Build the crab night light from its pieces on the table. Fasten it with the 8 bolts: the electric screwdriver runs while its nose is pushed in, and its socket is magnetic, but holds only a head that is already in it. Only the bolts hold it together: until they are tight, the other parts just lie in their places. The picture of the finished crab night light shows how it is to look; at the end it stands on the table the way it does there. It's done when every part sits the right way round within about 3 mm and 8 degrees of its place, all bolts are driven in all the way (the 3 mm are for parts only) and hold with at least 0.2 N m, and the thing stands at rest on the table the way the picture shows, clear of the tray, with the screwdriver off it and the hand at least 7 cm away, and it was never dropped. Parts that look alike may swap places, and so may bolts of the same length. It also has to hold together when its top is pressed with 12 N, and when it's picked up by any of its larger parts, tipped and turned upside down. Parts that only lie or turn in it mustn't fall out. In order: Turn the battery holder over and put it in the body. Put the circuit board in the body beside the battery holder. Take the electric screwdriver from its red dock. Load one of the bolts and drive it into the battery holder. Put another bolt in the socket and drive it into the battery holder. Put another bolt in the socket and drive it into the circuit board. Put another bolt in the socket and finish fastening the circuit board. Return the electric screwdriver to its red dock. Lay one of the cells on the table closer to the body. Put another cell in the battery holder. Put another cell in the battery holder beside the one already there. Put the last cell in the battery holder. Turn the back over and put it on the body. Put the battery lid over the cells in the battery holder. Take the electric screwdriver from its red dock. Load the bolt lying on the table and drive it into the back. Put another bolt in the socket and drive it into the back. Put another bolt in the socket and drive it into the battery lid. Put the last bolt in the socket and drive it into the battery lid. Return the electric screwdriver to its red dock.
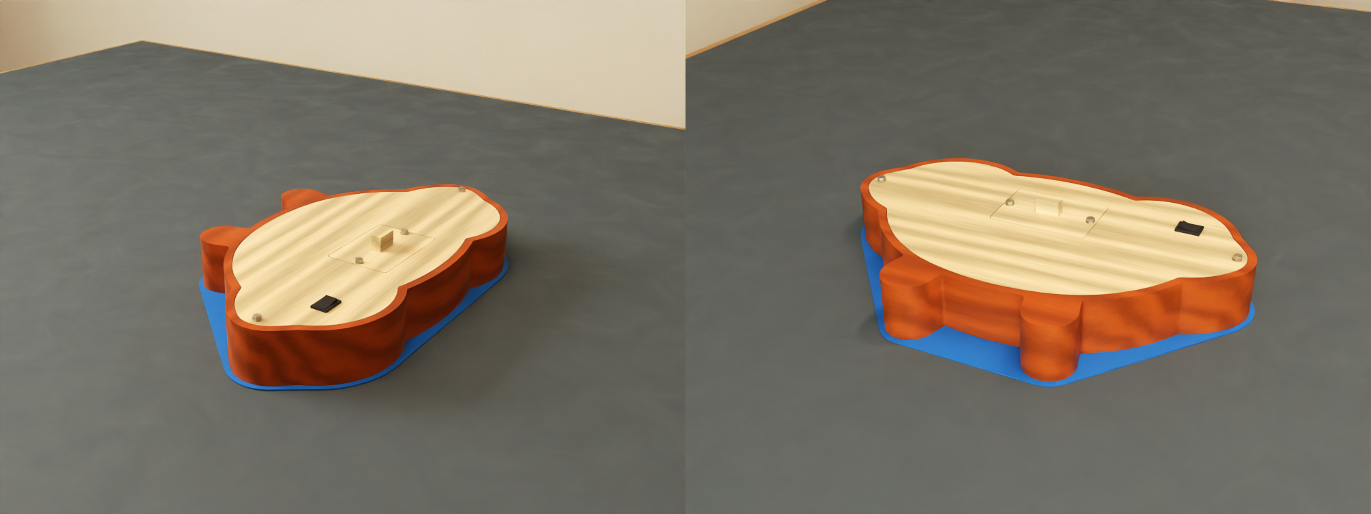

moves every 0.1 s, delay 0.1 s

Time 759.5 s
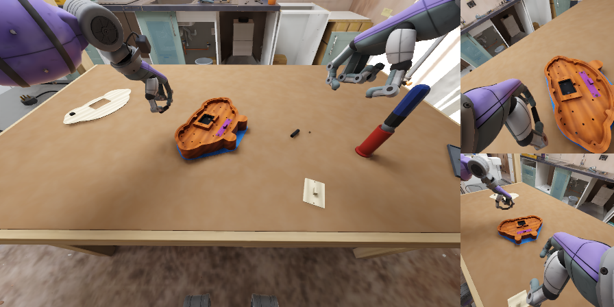C550 R555540317477591464457524587031t515516608i516579608m507544574r490540566e614532263 L450574354509597476484478404022t517479607i517428608m506456566r489458559e398522281 E500550

R519488502514491494500 L487504505512513503500
R520488503514490493500 L487506505512513504500
R520489504513490493500 L488507504512512503500
R519489502513491494500 L491514504509509502500
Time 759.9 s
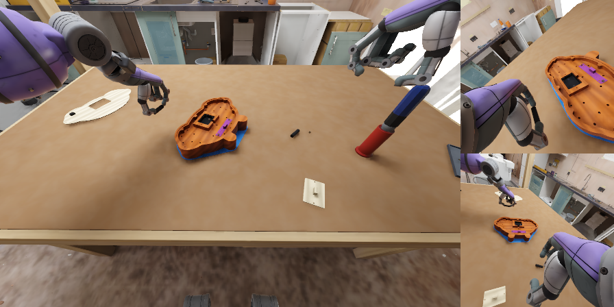C550 R563536319489597480448511585031t515516608i516579608m507544574r490540566e616530259 L444576357501600492468493406022t517479607i517428608m506456566r489458559e393525276 E500550

R518490501512492495500 L495524503506505502500
R515493501509493496500 L497529502503503501500
R511496501507495497500 L499529500
R506498501504498498500 L499527499e500507501
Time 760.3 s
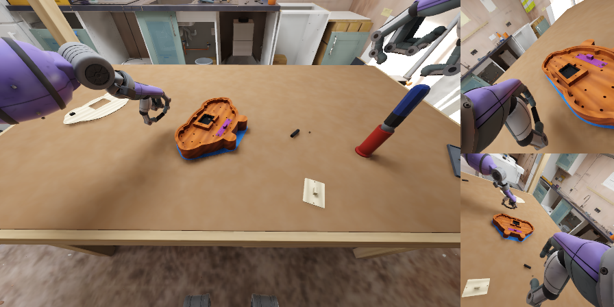C550 R571532320499600497437501578031t515516608i516579608m507544574r490540566e618530255 L441586358498600502458501409022t517479607i517428608m506456566r489458559e390530274 E500550

R502499500e501498498 L500524499
L500519500
L500515500
R500501500 L500509500
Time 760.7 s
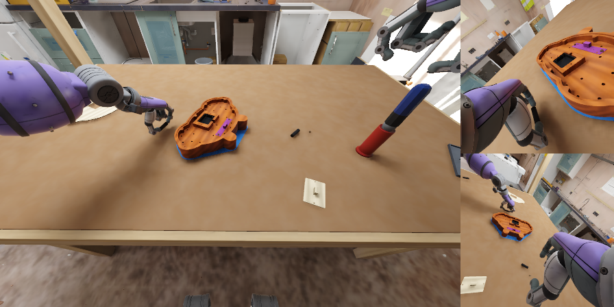C550 R572531320500600500437500577031t515516608i516579608m507544574r490540566e619529253 L442595358498600502458501409022t517479607i517428608m506456566r489458559e391532274 E500550

hold
hold
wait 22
Lt499498499
hold
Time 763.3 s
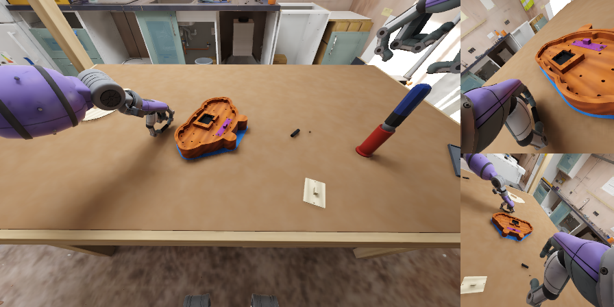C550 R572531320500600500437500578031t515516608i516579608m507544574r490540566e619529253 L442597358498600502459501409022t517479607i517428608m506456566r489458559e391533275 E500550

L500501500500501500500
L500502500501502499500i501505498
hold
L500501500
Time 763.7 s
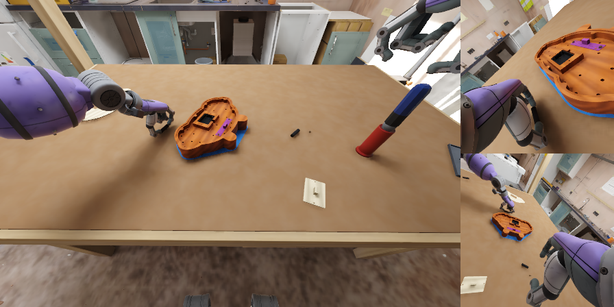C550 R572531320500600500437500578031t515516608i516579608m507544574r490540566e619529253 L442597358499600502457502410023t516479607i517428608m506456566r489458559e391533274 E500550

L500502500
L500503500
hold
hold
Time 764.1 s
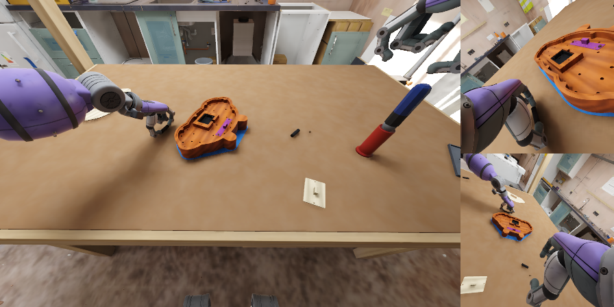C550 R572531320500600500437500578031t515516608i516579608m507544574r490540566e619529253 L442598358499600503457502410023t516480607i517428608m506456566r489458559e391534274 E500550

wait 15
Lt500499500i500503499
Lt500499500i500501500
Lt500501500i500499500
Lt500502500i500498500
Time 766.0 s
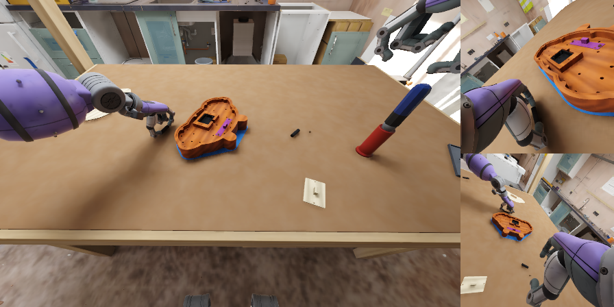C550 R572531320500600500437500578031t515516608i516579608m507544574r490540566e619529253 L442598358499600503457502410023t516480607i517428608m506456566r489458559e391534274 E500550

Lt499503500i500497500
Lt499504500i499495500m500500503r500501502
Lt500502500m500500505r500501505
Lm500500506
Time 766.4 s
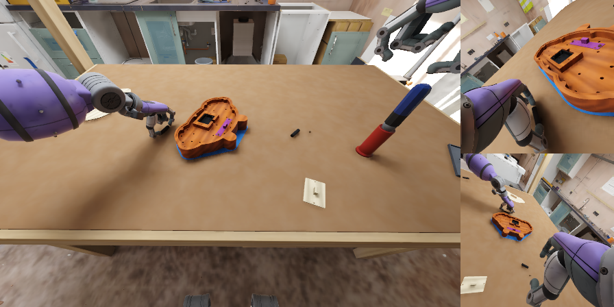C550 R572531320500600500437500578031t515516608i516579608m507544574r490540566e619529253 L442598358499600503457502410027t515483607i517425608m506456567r489458559e391534274 E500550

Lm500500505r501501504
Lr501501503
hold
Lr500500501
hold
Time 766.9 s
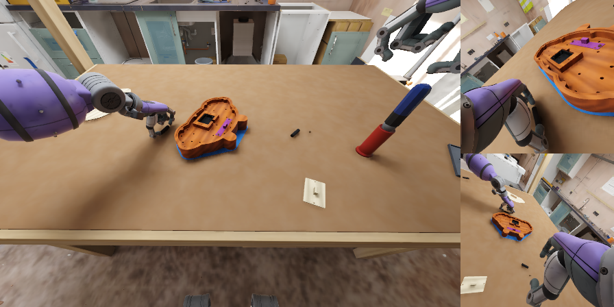C550 R572531320500600500437500578031t515516608i516579608m507544574r490540566e619529253 L442598358499600503457502410029t516484607i516422608m506456574r490460565e391534274 E500550

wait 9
L500499500
L500498500
L500495500
L500493500
L501492500
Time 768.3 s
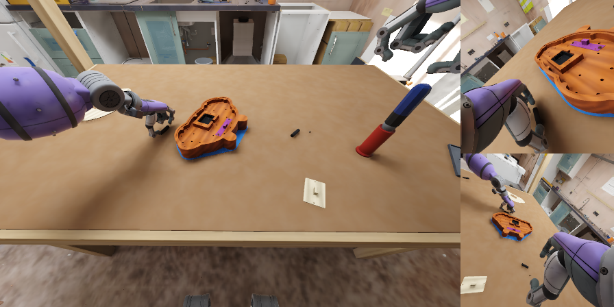C550 R572531320500600500437500578031t515516608i516579608m507544574r490540566e619529253 L442597358499600503457502410029t516484607i516422608m506456574r490460566e391533274 E500550

L501491499
L500490500
L499491501
L500494501
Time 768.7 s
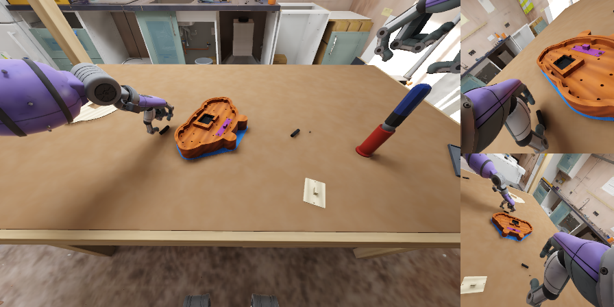C550 R572531320500600500437500578031t515516608i516579608m507544574r490540566e619529253 L442593358499600503457502410029t516484607i516422608m506456574r490460566e390532274 E500550

hold
hold
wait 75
L500497500
L500490500
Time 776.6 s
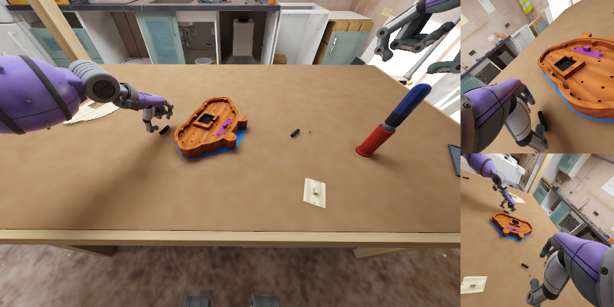C550 R572531320500600500437500578031t515516608i516579608m507544574r490540566e619529253 L442591358499600503457502410029t516484607i516422608m506456574r490460566e390532274 E500550

L499482498
L496474492500502500500
L494470485499503500500
L492465479499504500500
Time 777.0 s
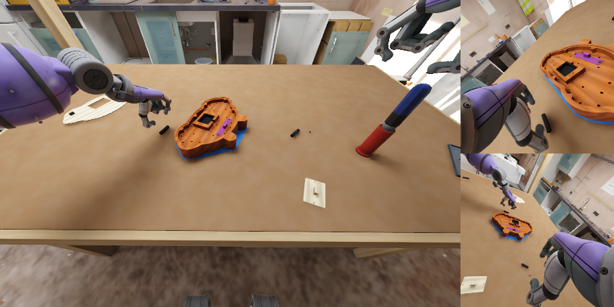C550 R572531320500600500437500578031t515516608i516579608m507544574r490540566e619529253 L441584357499600503456502410029t516484607i516422608m506456574r490460566e389529272 E500550

L491464475499505500500
L490463474499505500500
L490463474499505500500
L490463475499505500500e491489480
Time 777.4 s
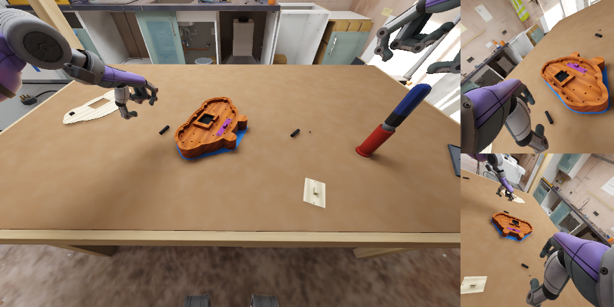C550 R572531320500600500437500578031t515516608i516579608m507544574r490540566e619529253 L437569346499600502450502413029t516484607i516422608m506456574r490460566e383525263 E500550

Re500499500 L490463476499505500500
L490463476499505499500
L491464475498506500500
L492461475499505500500e496490487
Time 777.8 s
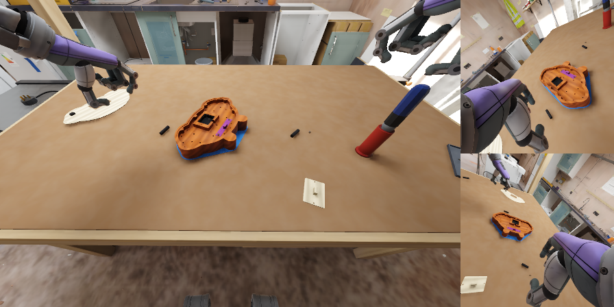C550 R572531320500600499437500578031t515516608i516579608m507544574r490540566e619529253 L433553336500600502444501417029t516484607i516422608m506456574r490460566e379523255 E500550

L492463475499505500500
L492467477499505500500
L493473481499504500500
L494479486499503500500
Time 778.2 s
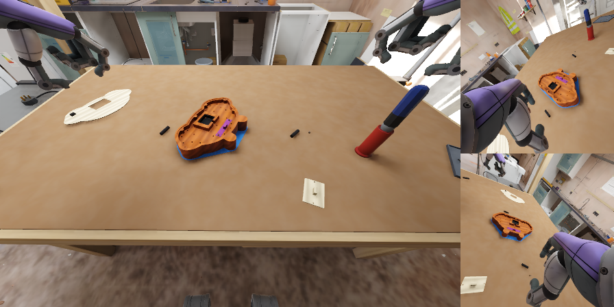C550 R574523320500600500436500577031t515516608i516579608m507544574r490540566e621520253 L431529322500600501439501421029t516484607i516422608m506456574r490460566e380512246 E500550

L496487491499502500500
L498495496
hold
hold
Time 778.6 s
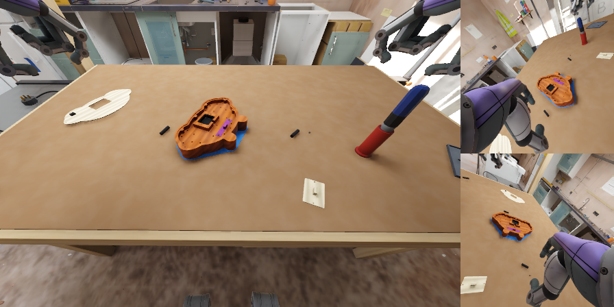C550 R572527322500600500435500576031t515516608i516579608m507544574r490540566e619525255 L426527319500600500437500423029t516484607i516422608m506456574r490460566e377515246 E500550

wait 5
B501501500
B505506500
L500500500 B512514500
B518522500
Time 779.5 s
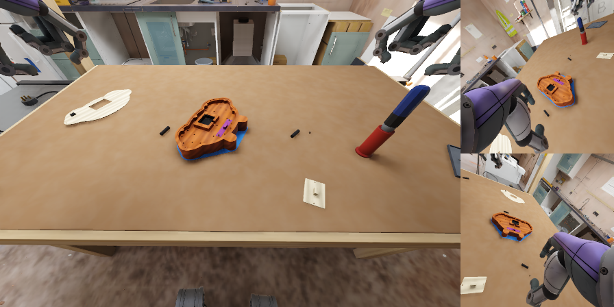C550 R571527322500600500435500576031t515516608i516579608m507544574r490540566e618525256 L426527320500600500437500423029t516484607i516422608m506456574r490460566e377515247 E500550

B522527500
B524529500
B522527499
B517520499
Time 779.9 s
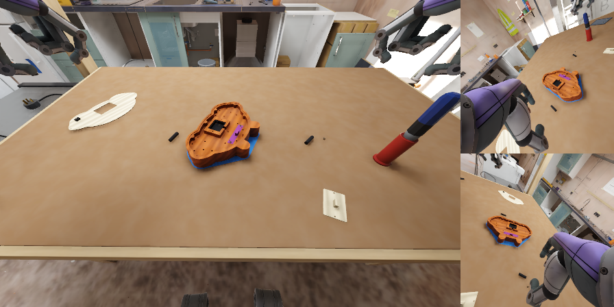C550 R571527322500600500437500578031t515516608i516579608m507544574r490540566e617525255 L426527322500600500435500424029t516484607i516422608m506456574r490460566e375515250 E500550

B510512500
hold
hold
hold
